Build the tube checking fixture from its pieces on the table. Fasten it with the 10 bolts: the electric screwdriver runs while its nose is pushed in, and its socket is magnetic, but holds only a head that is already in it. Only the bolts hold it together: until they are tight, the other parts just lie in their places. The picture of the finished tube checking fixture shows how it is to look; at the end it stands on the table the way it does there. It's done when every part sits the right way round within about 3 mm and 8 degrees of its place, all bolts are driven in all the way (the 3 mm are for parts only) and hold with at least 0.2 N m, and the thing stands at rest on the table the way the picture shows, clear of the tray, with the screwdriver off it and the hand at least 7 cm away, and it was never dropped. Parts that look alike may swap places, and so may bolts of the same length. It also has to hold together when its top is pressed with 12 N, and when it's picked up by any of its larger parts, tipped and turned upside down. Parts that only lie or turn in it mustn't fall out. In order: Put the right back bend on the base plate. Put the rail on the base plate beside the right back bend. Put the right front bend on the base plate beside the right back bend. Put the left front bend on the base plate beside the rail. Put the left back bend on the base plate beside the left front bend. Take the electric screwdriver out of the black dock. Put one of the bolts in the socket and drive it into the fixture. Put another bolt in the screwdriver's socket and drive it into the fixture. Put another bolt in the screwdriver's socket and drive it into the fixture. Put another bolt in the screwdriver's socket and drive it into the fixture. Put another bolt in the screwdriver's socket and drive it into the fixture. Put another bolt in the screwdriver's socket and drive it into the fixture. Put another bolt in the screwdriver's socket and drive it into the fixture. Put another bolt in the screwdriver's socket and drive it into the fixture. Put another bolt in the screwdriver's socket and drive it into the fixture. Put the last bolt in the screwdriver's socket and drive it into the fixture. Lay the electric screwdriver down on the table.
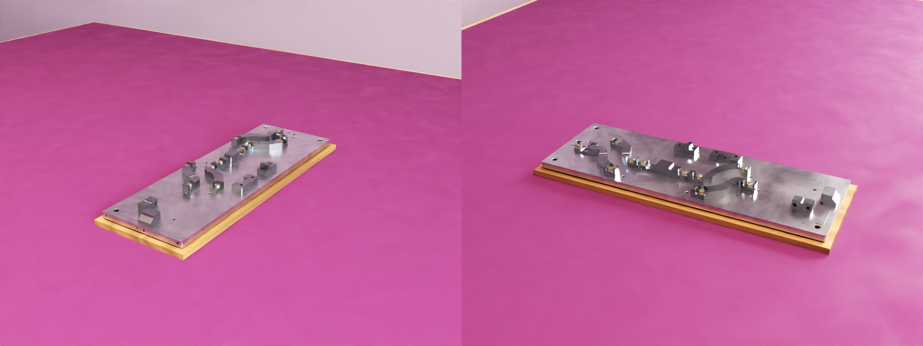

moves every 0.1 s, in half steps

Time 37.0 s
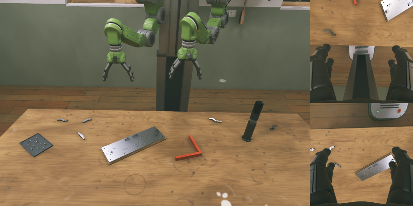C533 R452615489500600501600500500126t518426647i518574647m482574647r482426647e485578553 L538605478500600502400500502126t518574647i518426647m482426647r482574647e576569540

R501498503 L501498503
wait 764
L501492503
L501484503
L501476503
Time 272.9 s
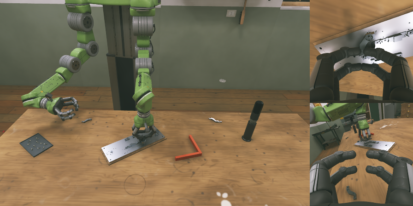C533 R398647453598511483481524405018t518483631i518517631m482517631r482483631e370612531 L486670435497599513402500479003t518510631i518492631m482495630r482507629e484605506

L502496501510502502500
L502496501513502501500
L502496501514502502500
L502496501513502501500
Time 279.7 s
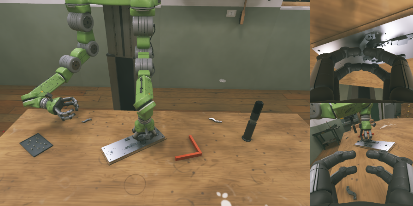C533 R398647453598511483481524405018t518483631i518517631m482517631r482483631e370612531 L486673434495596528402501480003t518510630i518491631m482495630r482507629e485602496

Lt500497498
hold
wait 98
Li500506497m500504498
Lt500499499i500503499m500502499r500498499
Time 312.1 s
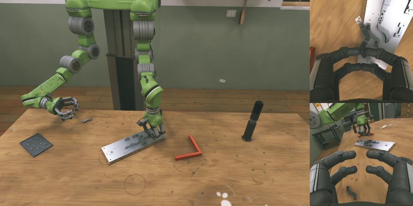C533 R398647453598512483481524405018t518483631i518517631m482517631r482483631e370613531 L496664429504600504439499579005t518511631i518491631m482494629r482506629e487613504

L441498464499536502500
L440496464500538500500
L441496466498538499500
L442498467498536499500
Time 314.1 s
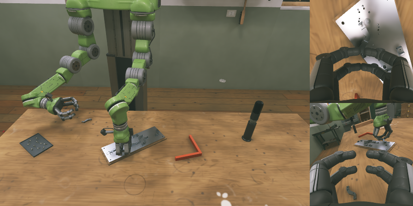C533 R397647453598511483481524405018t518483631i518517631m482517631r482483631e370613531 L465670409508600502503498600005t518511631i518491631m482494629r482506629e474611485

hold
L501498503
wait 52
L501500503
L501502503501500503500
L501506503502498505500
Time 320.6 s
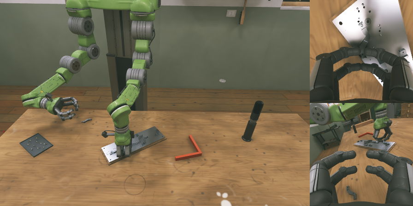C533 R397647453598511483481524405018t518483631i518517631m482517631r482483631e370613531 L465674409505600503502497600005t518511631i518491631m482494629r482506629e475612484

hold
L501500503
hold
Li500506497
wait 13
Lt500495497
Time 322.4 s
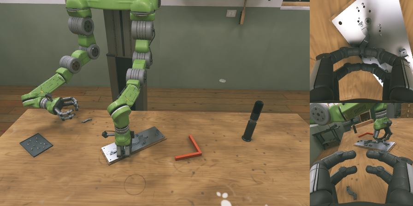C533 R397647453598511483481524405018t518483631i518517631m482517631r482483631e370613531 L465674409505600503502497600005t518511631i518491631m482494629r482506629e475612484

hold
hold
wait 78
R501500503498500504500 Lt500498499i500503498m500502499r500498499
R500502504494500508500 Lt500501500i500501500m500501500r500499500
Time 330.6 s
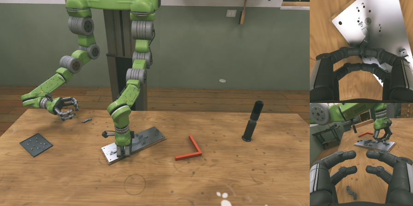C533 R397647453598512483481523405018t518483631i518517631m482517631r482483631e371613531 L465674409505600503502497600005t518511631i518491631m482494630r482506629e475612484

R501506507487498518500 Li500499500m500499500r500501500
R502510510480496530500 Lt500502500i500498500m500498500r500502500
R501510512473492540500 Li500497500
R501514516468488551500 L501496503t500500499i500498500m500497500r500504500
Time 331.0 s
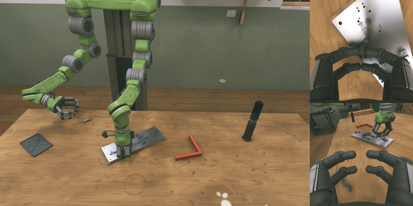C533 R397649455594530483481505402018t518483631i518517631m482517631r482483631e373614535 L465674409505600503502497600008t518513631i518489631m482492630r482508630e475612484

R501518516465482557500 L501490503t500499500m500497500
R503518517466478559500 L501484503r500503501
R503518517469474558500 L501476503r500502501
R501518516472470557500 L499468502m500499501
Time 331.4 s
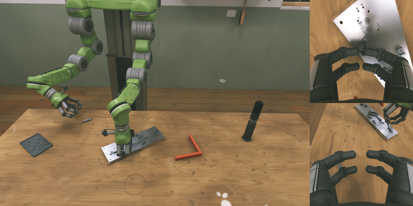C533 R398654458576563484501475403018t518483631i518517631m482517631r482483631e379615542 L465671409505600503502497600008t518512631i518488631m482489630r482511630e475611485

R501520516475466559500t500499500m500501500r500499500 L499468502
R501520516478464558500 L501476503
R504520515481462557500 L501486503
R504520515485460557500
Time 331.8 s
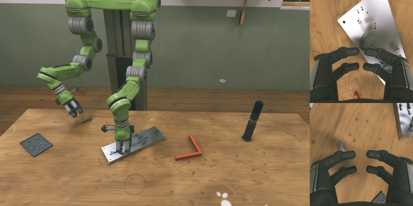C533 R398659461547587487539466414019t518482631i518517631m482517631r482482631e384617547 L465666409505600503502497600008t518512631i518488631m482488631r482511631e475609485

R503522517489458557500
R503524517494456557500
R504526515498458552500
R504528511501466542500
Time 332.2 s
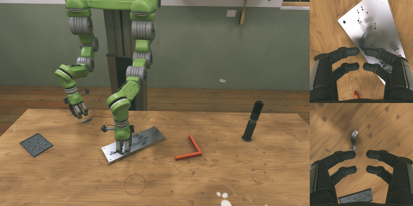C533 R398665465512599491574485435019t518482631i518517631m482518631r482482631e387621548 L465666409505600503502497600008t518512631i518488631m482488631r482511631e475609484

R502528510501474531500
R501526507502482521500
R502522505501490512500
R501518503
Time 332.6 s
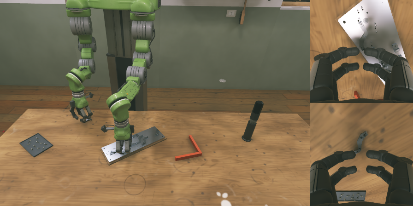C533 R398671466496600492585499447019t518482631i518517631m482518631r482482631e389623548 L465666409505600503502497600008t518512631i518488631m482488631r482511631e475609484

R499512502
R499504502500500500500
hold
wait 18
R501500503t500501500i500499500m500499500r500501500
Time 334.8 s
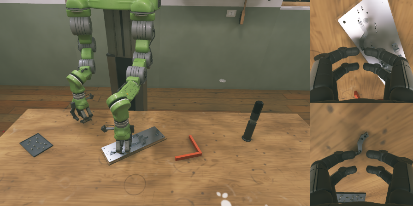C533 R398673466495600492585500447019t518482631i518517631m482518631r482482631e389624548 L465666409505600503502497600008t518512631i518488631m482488631r482511631e475609484

R500506504t500503499i500495498m500496498r500504498
R499514506502500501500t500505498i500493497m500493497r500507497
R498518505i500493497
R498518504t500499501i500502501m500502501r500499501
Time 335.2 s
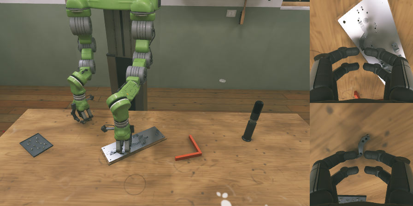C533 R398676467495600493585501447009t518486629i518512629m482512628r482487628e389625549 L465666409505600503502497600008t518512631i518488631m482488631r482511631e475609484

R499512502m500504502
R501508503i500505502
Rr500498501
hold
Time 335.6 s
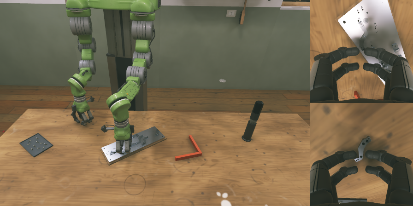C533 R398678467495600493585501447016t518484631i518516630m482516630r482484630e389626549 L465666409505600503502497600008t518512631i518488631m482488631r482511631e475609484

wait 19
R499500502
hold
R499500502t500506500i500495500m500495500r500505500
hold
Rt500506500i500495500
Rt500504500i500495500m500495500r500505500
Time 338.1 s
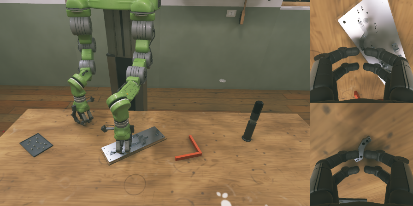C533 R398678467495600493585501447006t518489631i518512631m482512630r482488630e389626549 L465666409505600503502497600008t518512631i518488631m482488631r482511631e475609484

Rt500503500i500495500m500495500r500505500
Rt500498499i500499500m500495500
Rt500498499i500500499m500495500r500505500
Rt500501498i500497498m500499499r500501499
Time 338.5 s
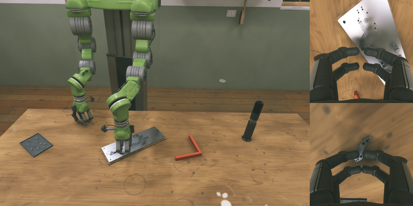C533 R398678467495600493585501447005t518489631i518510631m482507631r482493631e389626549 L465666409505600503502497600008t518512631i518488631m482488631r482511631e475609484

Rt500505498i500494497m500497497r500504497
Rm500497497
Ri500494497
Ri500493496m500496498r500504498
Ri500492496
R502498501
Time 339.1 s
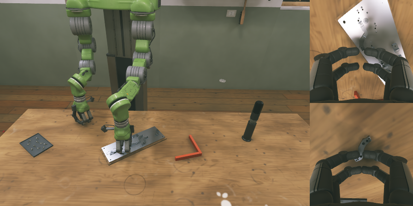C533 R398678467495600493585501447004t518490630i518510631m482506629r482494629e389626549 L465666409505600503502497600008t518512631i518488631m482488631r482511631e475609484

R502494501
R501492503
R499488502
R499486502t500505497i500493496
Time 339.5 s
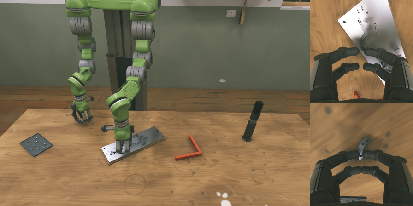C533 R398676467495600493585501447004t518490631i518509631m482506629r482494629e389625549 L465666409505600503502497600008t518512631i518488631m482488631r482511631e475609484

R499486502
R499488502
R499488502
R501492503
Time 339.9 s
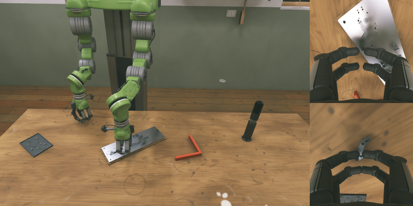C533 R398674467495600493585501447004t518490631i518509631m482506629r482494629e389624549 L465666409505600503502497600008t518512631i518488631m482488631r482511631e475609484

R501494503
hold
hold
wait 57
Ri500494497
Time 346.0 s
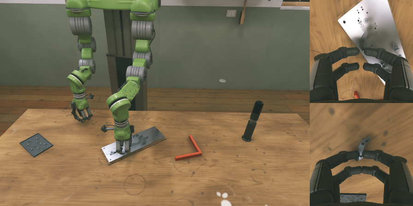C533 R398673467495600493585501447004t518490631i518509631m482506629r482494629e389624549 L465666409505600503502497600008t518512631i518488631m482488631r482511631e475609484

hold
hold
Ri500493496
hold
hold
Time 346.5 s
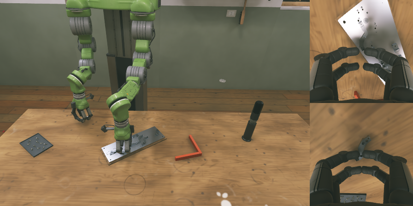C533 R398673467495600493585501447004t518490631i518510631m482506629r482494629e389624549 L465666409505600503502497600008t518512631i518488631m482488631r482511631e475609484

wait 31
L499498502m500499500r500501500
R499496502 L496496505500502504500
R499490502e500504496 L490494508502504510500t500501500i500499500
R501486503500502500500 L483492512504504515500r500501500
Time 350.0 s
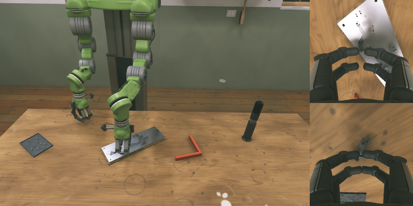C533 R398672467495600493585501447004t518490631i518510631m482506629r482494629e389624549 L463665410500600504504496600009t518513631i518488631m482488631r482512631e475609485

R502484501499502497500 L477490516506506520500i500498500m500499500r500501500
R501482498498504495500 L473486521505508527500i500499500
R501480498498506490500 L470484523506510531500t500501500i500499500r500501500
R500478496497508488500 L467482524507512532500
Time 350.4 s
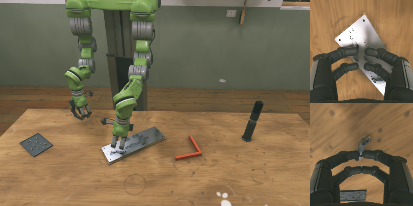C533 R399668466500600492583495444004t518490631i518510631m482506629r482494629e388623548 L457662414481598508512494599011t518513631i518487631m482487631r482513631e478608486

R499476493498510486500 L465482524507512534500t500501500i500499500m500499500r500501500
R501478489498512481500 L462484525506510536500r500501500
R501480487495514478500 L462486525506510536500t500501500i500499500m500498500r500501500
R502480486494516475500 L464486525505510533500i500499500r500501500
